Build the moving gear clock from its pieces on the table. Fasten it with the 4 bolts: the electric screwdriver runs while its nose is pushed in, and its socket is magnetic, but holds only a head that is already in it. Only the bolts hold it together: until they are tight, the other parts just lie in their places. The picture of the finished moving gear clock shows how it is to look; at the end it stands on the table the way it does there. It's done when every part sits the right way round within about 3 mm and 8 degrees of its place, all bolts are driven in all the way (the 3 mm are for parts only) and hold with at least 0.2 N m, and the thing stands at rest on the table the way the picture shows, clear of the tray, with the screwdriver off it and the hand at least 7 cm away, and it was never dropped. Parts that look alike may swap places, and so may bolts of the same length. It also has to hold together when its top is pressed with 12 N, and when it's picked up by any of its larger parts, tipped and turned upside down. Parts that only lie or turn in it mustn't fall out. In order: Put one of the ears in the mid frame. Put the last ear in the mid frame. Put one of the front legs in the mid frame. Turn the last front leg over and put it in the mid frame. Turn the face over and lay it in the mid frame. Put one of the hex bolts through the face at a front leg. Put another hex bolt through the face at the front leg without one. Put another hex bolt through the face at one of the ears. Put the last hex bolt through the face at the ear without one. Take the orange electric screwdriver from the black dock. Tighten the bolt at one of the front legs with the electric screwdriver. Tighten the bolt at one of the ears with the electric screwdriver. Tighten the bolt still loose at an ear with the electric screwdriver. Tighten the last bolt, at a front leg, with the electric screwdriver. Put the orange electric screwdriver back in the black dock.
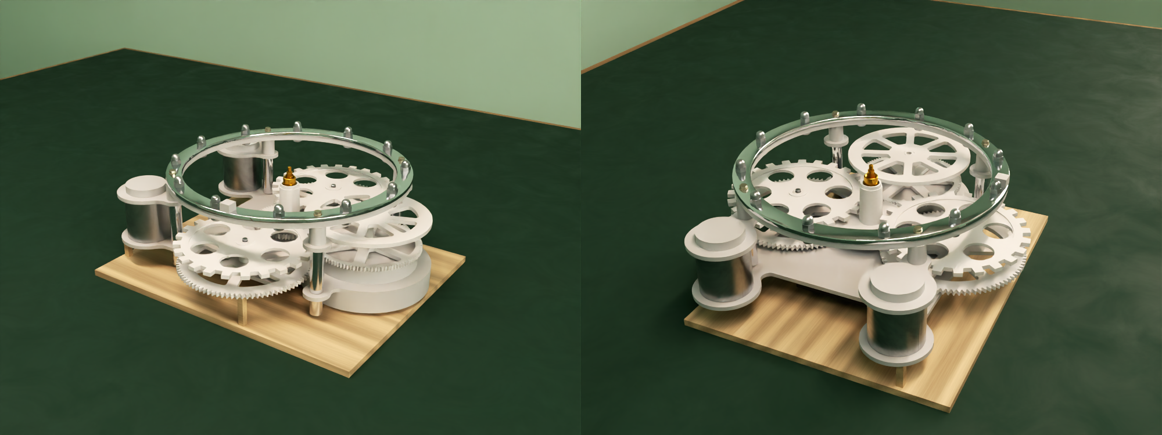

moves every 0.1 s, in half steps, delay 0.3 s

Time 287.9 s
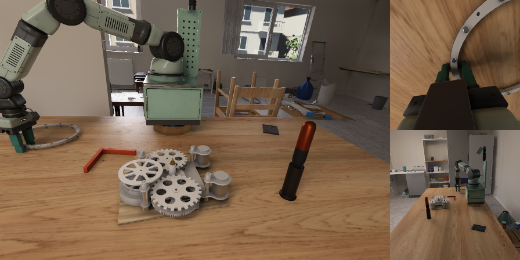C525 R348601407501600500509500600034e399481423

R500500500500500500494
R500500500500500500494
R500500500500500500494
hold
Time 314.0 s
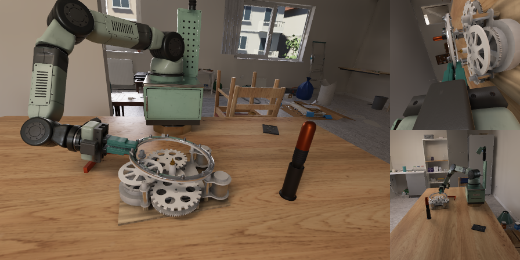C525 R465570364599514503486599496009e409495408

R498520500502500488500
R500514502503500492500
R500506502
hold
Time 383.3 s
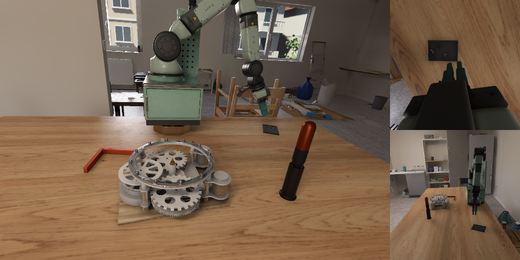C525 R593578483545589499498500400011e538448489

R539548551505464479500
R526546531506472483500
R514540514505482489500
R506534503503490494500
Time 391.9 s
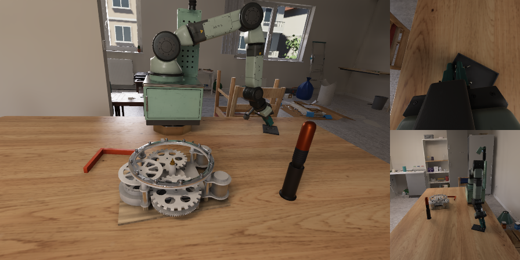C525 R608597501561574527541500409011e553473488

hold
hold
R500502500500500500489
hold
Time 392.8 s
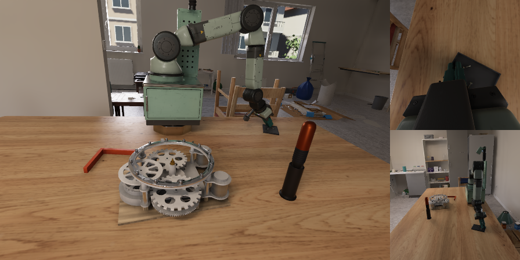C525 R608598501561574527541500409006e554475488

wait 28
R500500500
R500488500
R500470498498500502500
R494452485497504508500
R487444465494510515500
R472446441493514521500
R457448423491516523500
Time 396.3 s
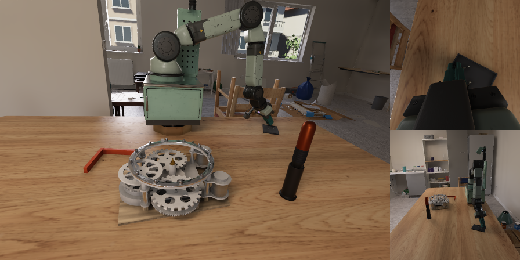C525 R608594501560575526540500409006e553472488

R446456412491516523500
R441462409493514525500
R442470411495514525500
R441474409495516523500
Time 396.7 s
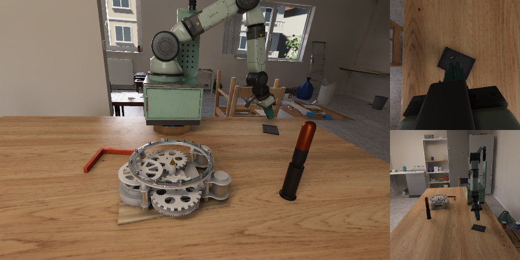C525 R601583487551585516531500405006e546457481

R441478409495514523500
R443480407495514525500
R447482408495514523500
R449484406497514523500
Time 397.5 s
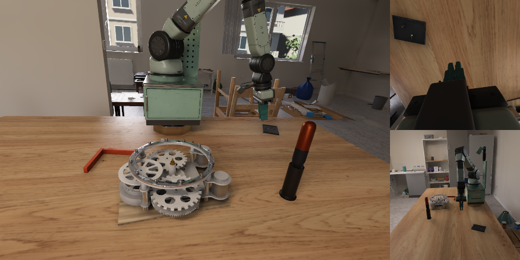C525 R577572448521598502510500400006e527443447

R441488409499512522500
R439488403499514522500
R441488403501514522500
R445490408501514522500
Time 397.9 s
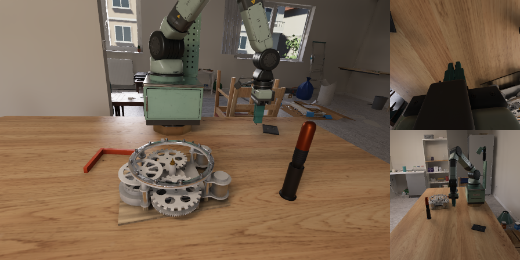C525 R563569428504600500499500400006e516442432

R445492408501514524500
R444496411503514524500
R444498413503514522500
R443500409503514522500
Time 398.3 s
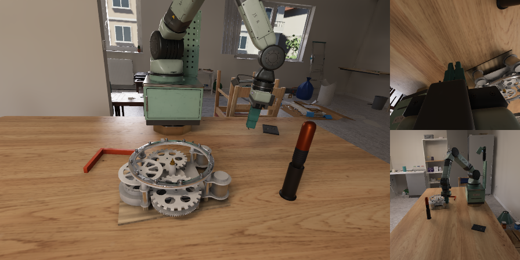C525 R551566407488599501489500401006e509444423

R444500411503514524500
R441500409505514524500
R441500407505514524500
R443504407505514524500
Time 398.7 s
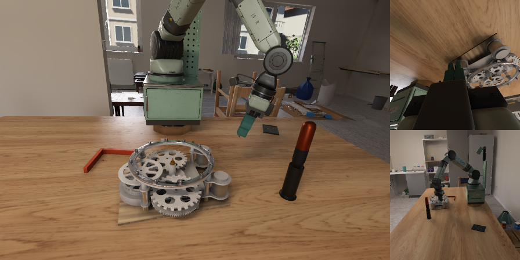C525 R538566388472596506478500402006e506450415

R445508408507514525500
R450510416507514523500
R454512427507514523500
R462514441507514521500
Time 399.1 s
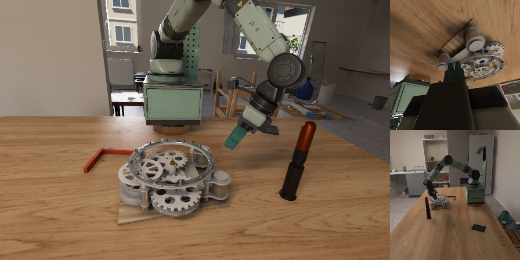C525 R526566368457589515468500405006e506462406

R472518459506510517500
R480524474506508513500
R490524489503504508500
R496520497501502504500
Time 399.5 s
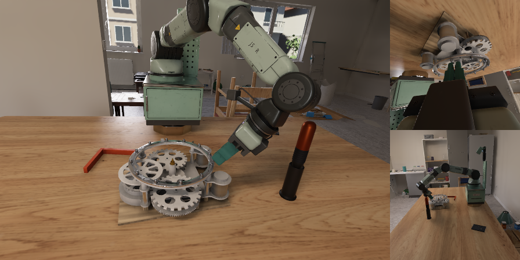C525 R517569353445580526458500409006e508481398

R500512500
hold
hold
hold
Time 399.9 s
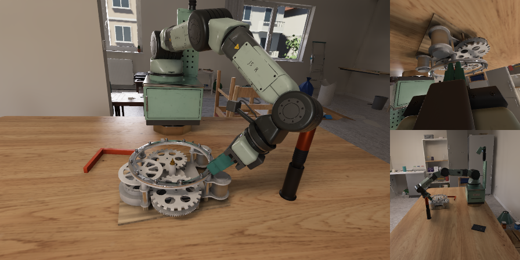C525 R515573351442576529455500411006e509493396

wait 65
R500502500
R502504500
R502504500
hold
hold
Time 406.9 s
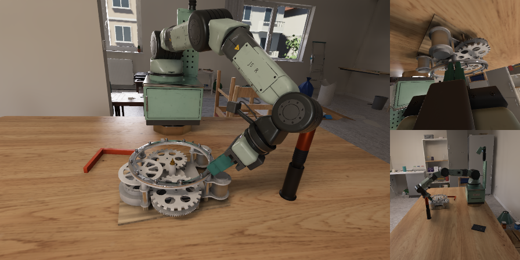C525 R515574351442576529455499411006e509493396

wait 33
R498502502
R494502503
R494502503
R496500503
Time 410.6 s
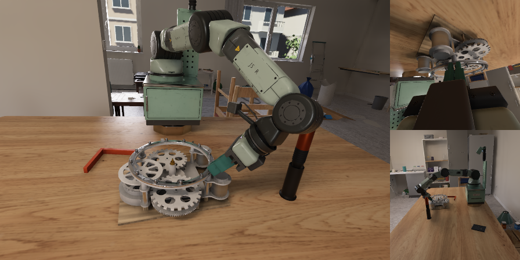C525 R515574351442576529455499411006e509494396

hold
hold
hold
hold
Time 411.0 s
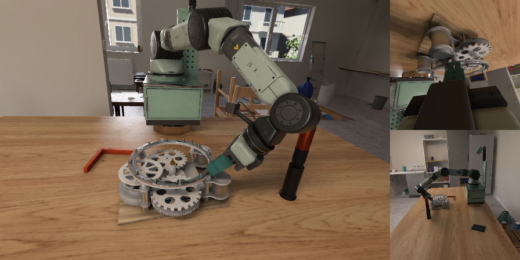C525 R514574352442576529455499411006e509492396

hold
hold
hold
hold
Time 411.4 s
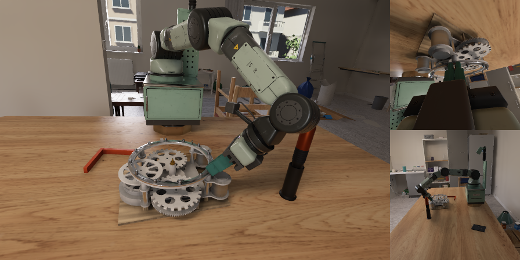C525 R514574352442576529455499411006e509492396

hold
hold
hold
hold
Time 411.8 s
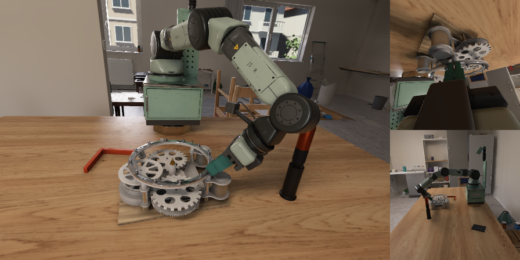C525 R514574352442576529455499411006e509492396

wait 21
R502502500
R504504499
hold
hold
hold
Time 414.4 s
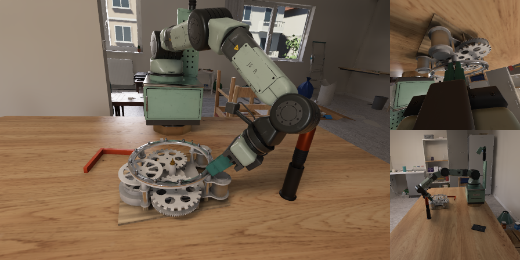C525 R514574352442576529455499411006e509493396

hold
hold
hold
hold
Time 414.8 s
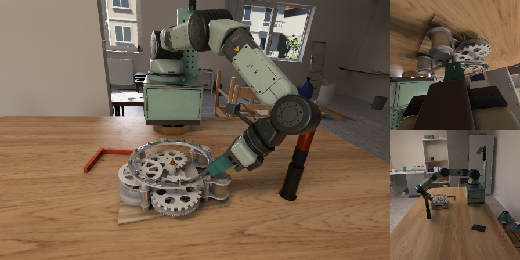C525 R514575352442576529455499411006e509493396

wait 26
R502500500
hold
hold
R502500500
hold
hold
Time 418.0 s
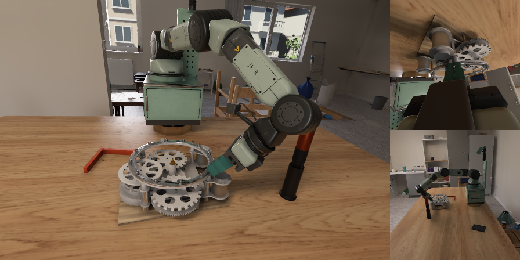C525 R515575351442576529455499411006e509493396

hold
hold
hold
hold
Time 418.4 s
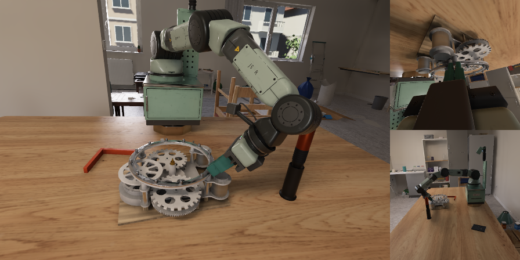C525 R515575351442576529455499411006e509494396

hold
hold
hold
hold
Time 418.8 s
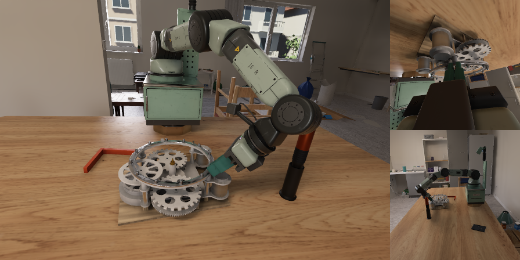C525 R515575351442576529455499411006e509494396

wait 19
R500500500500500500515
R500500500500500500506
hold
hold
hold
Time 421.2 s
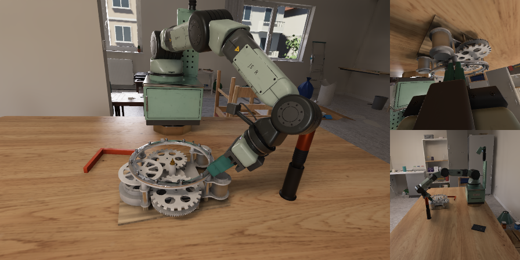C525 R515575351442576529455499411006e509494396

hold
hold
hold
hold
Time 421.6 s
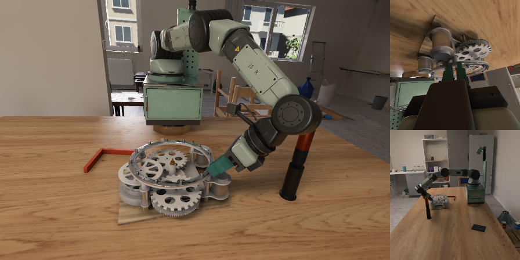C525 R515575351442576529455499411012e509494396

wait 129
R500488500
R500472500500500500505
R503462506
R508462511500498498500
R518468528500496498497
R531476548
R541484567500496500500e511448523
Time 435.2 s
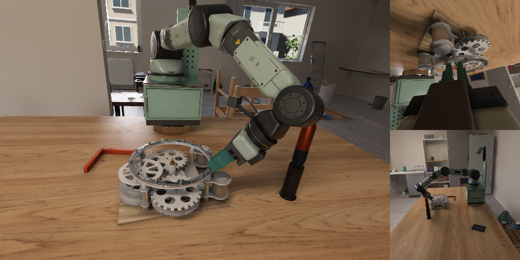C525 R515570352442576529455499411017e509489397

R552490584500496498500
R557492591500496498500
R556492589500496498500
R559496591502496498500
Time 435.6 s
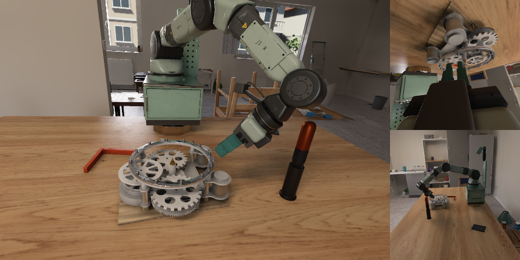C525 R521564362442577527458499409014e511478401

R554502590502496498500
R552504586500496498500
R556502585
R558502587500496500500
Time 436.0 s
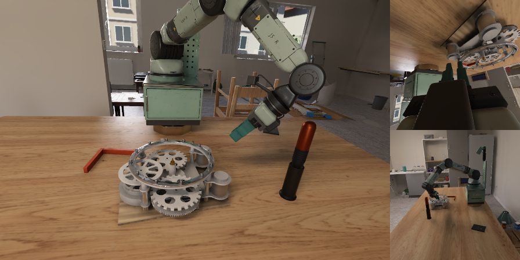C525 R533563381442578524461500408014e516469408

R554506590
R553508594500496498500
R553508594
R557506593502496498500
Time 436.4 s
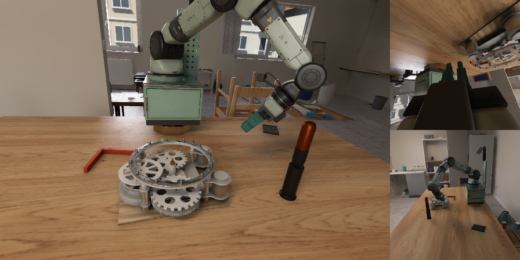C525 R545564400442578522464500407014e524466416

R557508593502496498500
R557508591500496498500
R559512591500496498500
R556516589
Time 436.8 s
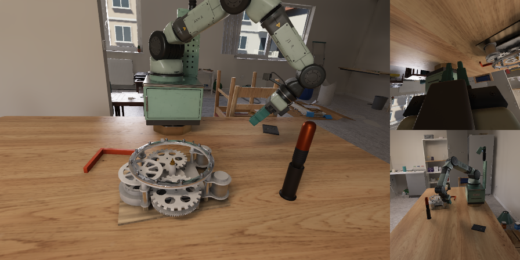C525 R557565420442579521466500406014e532466425

R555520594500496500500
R552524590500496498500
R552526588500496498500
R552526590500496498500
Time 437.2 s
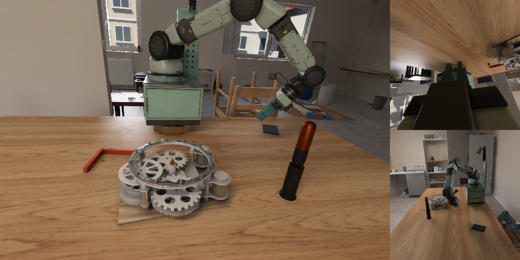C525 R569568440442579519469500405014e541469434

R553530592500496498500
R553534592500496498500
R549536580500496498500
R547540577502496498500
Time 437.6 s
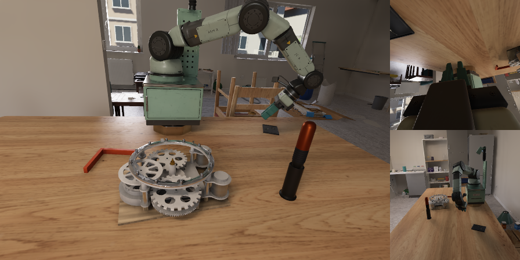C525 R581573460442580517472500404014e550477446

R544544575500496498500
R535548564500496500500
R525552551500496500500
R516548530500498498500
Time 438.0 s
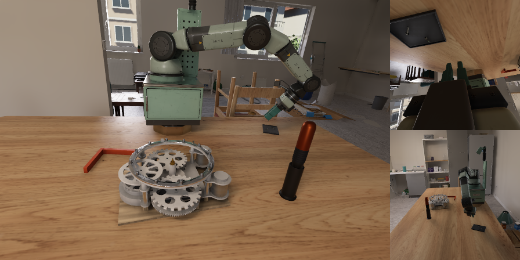C525 R592581478442580515475500403014e557491459

R510542517500498498500
R506532503
R502524500
R502514498
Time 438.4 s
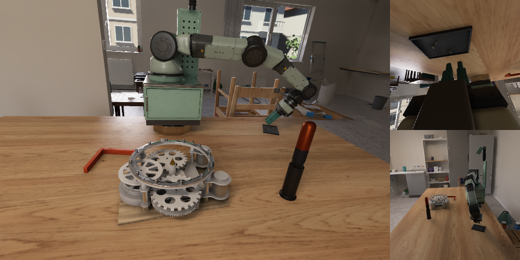C525 R598591489442580513478500402014e560507470

R502506500
hold
hold
hold
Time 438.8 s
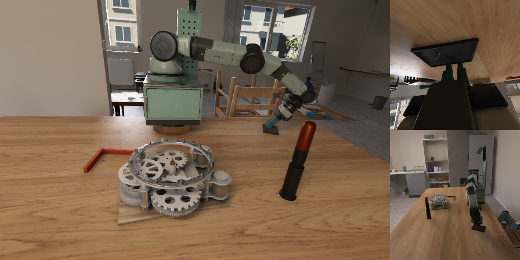C525 R599597490442581513478500402014e560513472

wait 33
R500506502
R502512502
R502512502
R500506502
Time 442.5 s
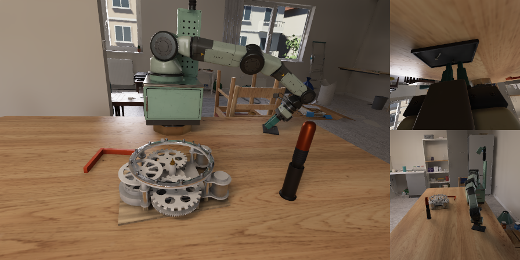C525 R599597490443581513478500402014e560514473

hold
R500502500500500500486
hold
hold
